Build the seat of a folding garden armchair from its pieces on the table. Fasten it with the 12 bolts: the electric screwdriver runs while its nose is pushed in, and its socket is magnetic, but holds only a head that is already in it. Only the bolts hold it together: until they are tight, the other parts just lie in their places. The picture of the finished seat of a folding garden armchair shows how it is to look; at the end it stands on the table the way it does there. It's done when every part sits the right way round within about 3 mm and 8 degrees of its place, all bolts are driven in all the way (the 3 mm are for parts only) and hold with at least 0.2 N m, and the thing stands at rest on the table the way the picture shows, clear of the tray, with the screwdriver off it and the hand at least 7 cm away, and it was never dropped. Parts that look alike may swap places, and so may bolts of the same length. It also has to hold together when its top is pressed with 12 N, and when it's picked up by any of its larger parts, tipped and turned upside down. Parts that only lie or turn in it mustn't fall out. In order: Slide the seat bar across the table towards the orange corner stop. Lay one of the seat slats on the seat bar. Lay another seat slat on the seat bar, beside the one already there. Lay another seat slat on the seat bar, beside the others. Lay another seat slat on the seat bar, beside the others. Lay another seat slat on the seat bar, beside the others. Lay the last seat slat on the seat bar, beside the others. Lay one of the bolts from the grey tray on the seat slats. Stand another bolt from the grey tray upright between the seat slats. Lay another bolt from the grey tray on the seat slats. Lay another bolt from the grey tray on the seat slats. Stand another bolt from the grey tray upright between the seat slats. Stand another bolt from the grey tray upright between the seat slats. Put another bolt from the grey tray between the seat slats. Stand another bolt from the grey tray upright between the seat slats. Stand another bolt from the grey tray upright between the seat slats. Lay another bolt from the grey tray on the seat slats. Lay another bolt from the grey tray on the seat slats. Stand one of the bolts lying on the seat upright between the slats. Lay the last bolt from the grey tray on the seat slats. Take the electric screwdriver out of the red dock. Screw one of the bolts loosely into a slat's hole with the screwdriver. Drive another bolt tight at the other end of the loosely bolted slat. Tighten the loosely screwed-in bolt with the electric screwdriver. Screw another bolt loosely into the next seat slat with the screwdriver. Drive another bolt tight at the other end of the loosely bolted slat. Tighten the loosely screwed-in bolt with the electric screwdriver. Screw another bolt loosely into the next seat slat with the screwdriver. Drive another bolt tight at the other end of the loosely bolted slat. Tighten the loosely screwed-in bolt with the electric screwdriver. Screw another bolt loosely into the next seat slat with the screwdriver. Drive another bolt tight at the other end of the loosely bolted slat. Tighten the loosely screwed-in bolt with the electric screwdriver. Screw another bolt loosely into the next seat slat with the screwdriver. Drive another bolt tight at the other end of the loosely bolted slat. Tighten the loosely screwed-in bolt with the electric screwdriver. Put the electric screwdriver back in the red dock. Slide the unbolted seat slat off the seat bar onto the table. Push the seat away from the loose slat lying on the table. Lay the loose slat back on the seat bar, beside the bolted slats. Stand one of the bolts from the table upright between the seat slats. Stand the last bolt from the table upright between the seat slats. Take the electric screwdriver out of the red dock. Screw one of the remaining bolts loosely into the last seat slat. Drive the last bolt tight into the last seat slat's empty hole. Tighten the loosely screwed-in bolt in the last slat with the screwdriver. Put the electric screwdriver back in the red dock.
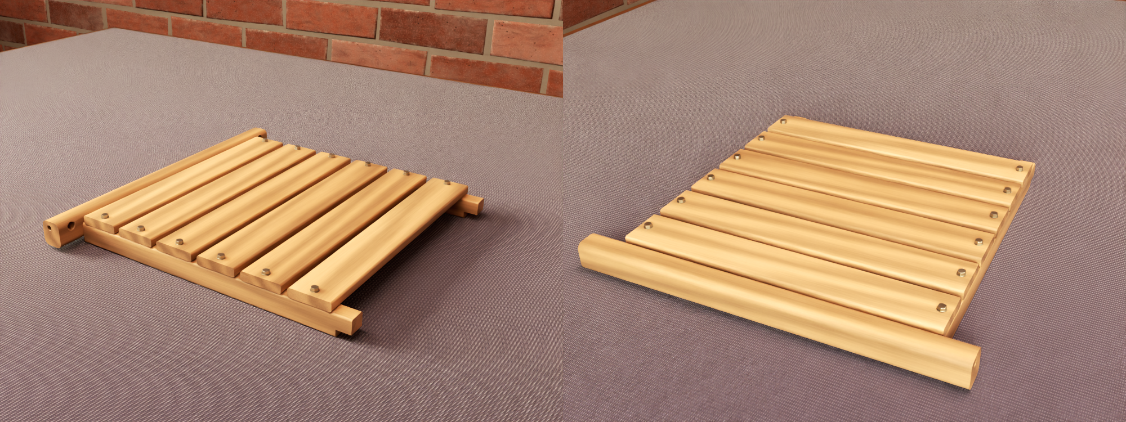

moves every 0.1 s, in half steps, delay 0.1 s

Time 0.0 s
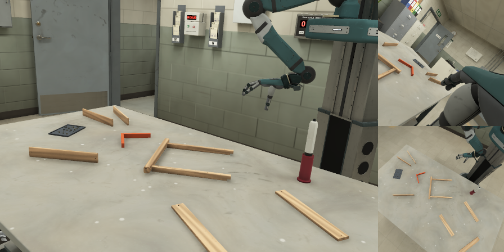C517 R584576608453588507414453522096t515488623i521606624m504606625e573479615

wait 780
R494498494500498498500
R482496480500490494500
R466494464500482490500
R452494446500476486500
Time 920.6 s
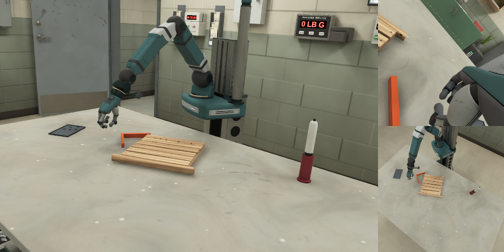C517 R424610586495600505438501422003t517533606i518560608m506543574e491503660

R406504552500518502500
R408504556500518502500
R410504560500518502500
R412504562500518502500
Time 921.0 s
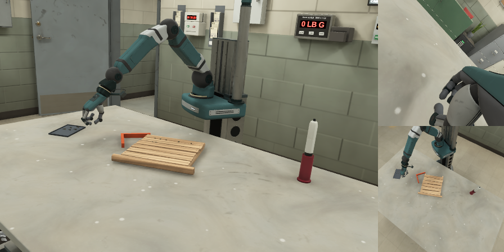C517 R405611597496600505428501430003t517533606i518560608m506543574e483507662

R412506562500516500500
R412504560500516500500
R412504558500516502500i500499500
R416508556500514502500i500499500
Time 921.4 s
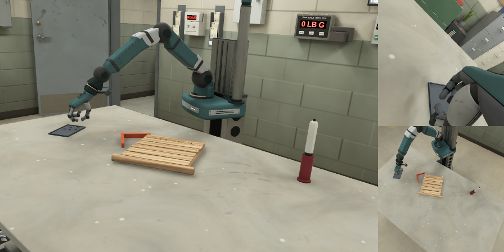C517 R385612610497600506420501441003t517533606i518560608m506543574e472513667

R420516552500514502500
R430530542500512500500t500502499i500499499m500500498
R440540530500508500500
R456538520500506502500m500500497
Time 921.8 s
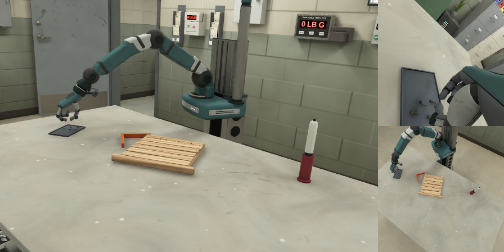C517 R372616618498600506415501447002t518534606i518559607m506543573e466519669

R468528514
R484514508m500500498
hold
hold
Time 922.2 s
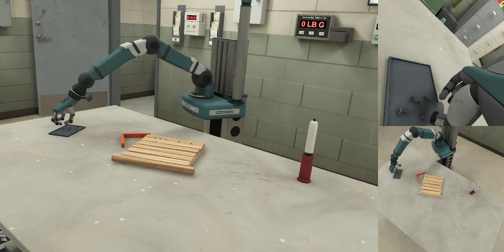C517 R366621620497600506414500449001t518535605i518559607m506543571e461526669

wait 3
Rt500498501i500501501m500500501
Rt500496501i499503501m500500502
Rt500495501i499504501
Rm500500502
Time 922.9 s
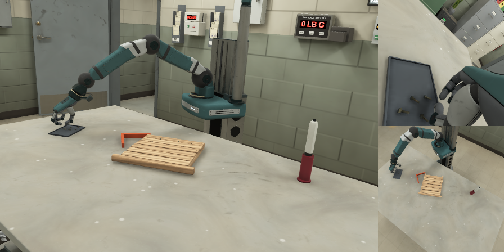C517 R366621620497600506414500449004t517533606i518561608m506543572e461526669

Ri500502500m500500502
Rt500501500i500499500
Rt501506498i501494498m500501500
Rt501513494i502488494m500500497
Rt502519490i504483490
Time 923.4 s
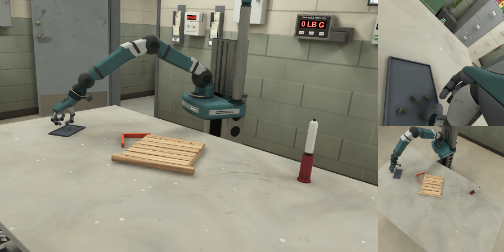C517 R366621620497600506414500449000t518536605i519557606m506544573e461526669

Rt502514493i503487493m500500497
Rt499493504i498507505m500500502
hold
hold
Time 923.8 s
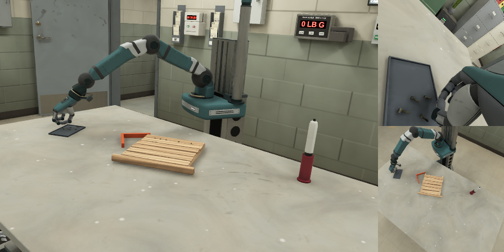C517 R366621620497600506414500449000t518540604i519555605m506543571e461526669

Rm500500502
Ri500501500
Rt500501500i500499500
Rt501505498i501495498m500500499
Rt501510495i502490495m500500497
Rt502514492i503487492
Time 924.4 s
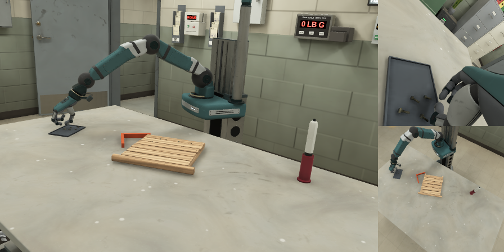C517 R366621620497600506414500449000t518537605i519557607m506543573e461526669

Rt499498502i499503502m500500499
Rm500500502
hold
Rt500497501m500500502
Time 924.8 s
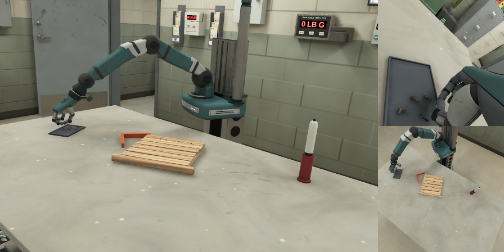C517 R366621620497600506414500449000t518539605i519556607m507543572e461526669

hold
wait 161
R506498496
R524492486498498502500
R546486472498494504500
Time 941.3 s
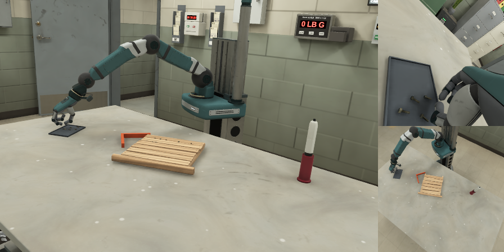C517 R367621620497600506414500448000t518536606i518558608m507543574e462525669

R570478462496490504500
R584476456496488504500
R590476450494488506500
R592478448494488506500
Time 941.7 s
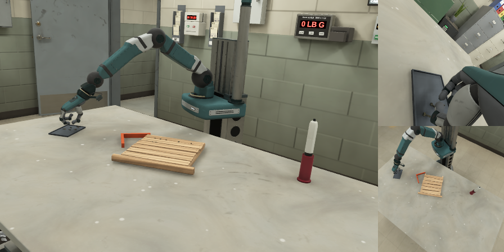C517 R380617613493600503418496444000t518536606i518558608m507543574e469517667

R592480448494486504500
R594478452494486504500
R598476452494486504500
R600476452494484504500t500499500i500501500
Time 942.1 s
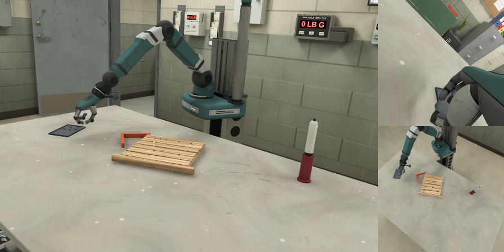C517 R401612602488599497424489435000t518536606i518558608m507543574e482505665

R598482454494484504500
R596488458494484504500t500498500i500502500
R598488466492484504500
R604488470492484504500t500497501i499503500
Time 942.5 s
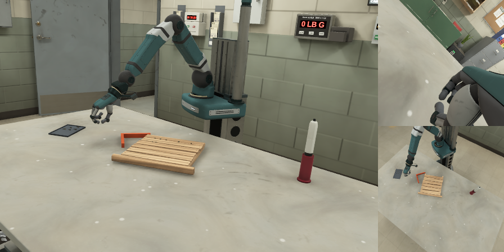C517 R418609594485599492432484429001t517535606i518559608m507543574e489501665

R606488472492484504500
R606492472492484504500t500496501i499504500
R604496474492482504500t500497500
R604498478492482504500t500495500i500505500
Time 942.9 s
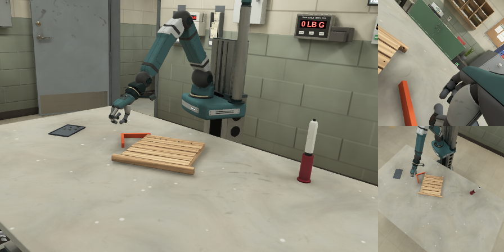C517 R439606589483597485441477423005t517532607i518562608m507543574e499496666

R602498482490484502500t500496500i500503500
R604498488490484502500t499493501i499506500
R604500490490482502500t499495500
R606504494492480502500t499493501i499506500
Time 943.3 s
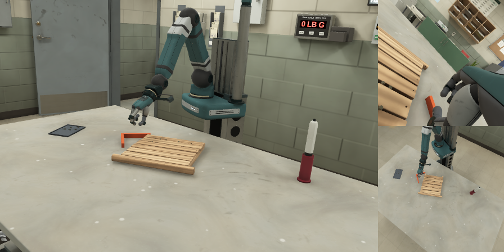C517 R459606585482596476451470418013t517527607i517567608m507543574e507492667

R606506496492480502500t500496499
R606506500490480500500t499495499i499506499
R602504500490480500500t499496499
R594504500492482500500t499496500i499504499
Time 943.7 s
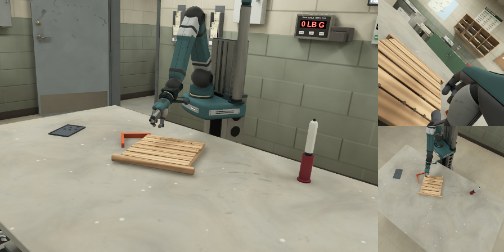C517 R480607585484593468464464414023t517520607i516574608m507543574e513491667

R572502498494486500500i500502500
R550502498496490498500
R526502500
Rt500499500
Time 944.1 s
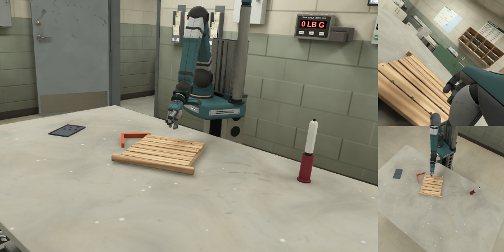C517 R496607585488592462473460412029t516517607i516577607m507543574e518490666

hold
R502500498
hold
hold
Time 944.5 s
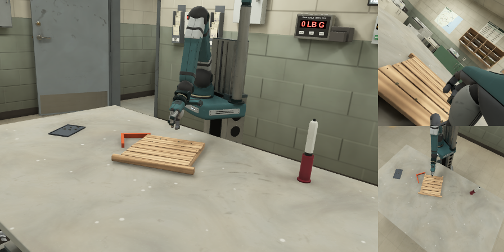C517 R496607584488592462473460412029t516516607i516577607m507543574e518490666

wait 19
R500504500t500501500i500499500
R500518500
R500532498
R500540498498500500500
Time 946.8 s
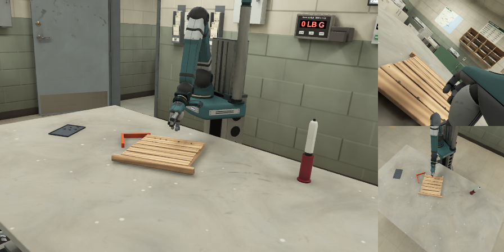C517 R496610584489592462473460412028t516517607i516577607m507543574e517491665

R500540500
R500530502
R500518502
R500510502
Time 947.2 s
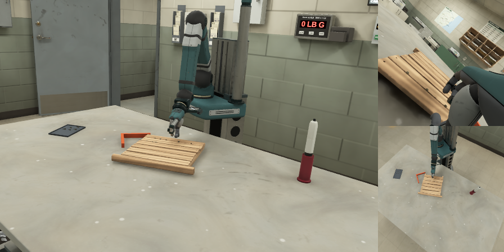C517 R496617584488591461473460413028t516517607i516577607m507543574e515496656

R500504500
hold
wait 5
R498498500
R486494506500504500500
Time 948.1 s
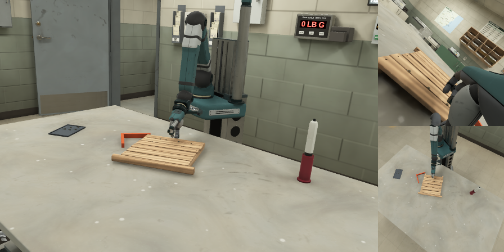C517 R496618584488591461473460413028t516517607i516577607m507543574e514497656

R468488512500508500500
R446490518500514500500
R430496522500518500500
R420500522500520500500
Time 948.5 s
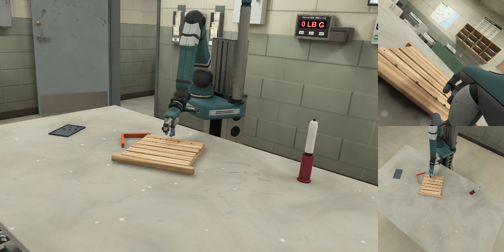C517 R489616587486591462467460415028t516517607i516577607m507543574e513496658

R416502522500520500500
R428506518500516502500
R448508512500512502500
R470506506
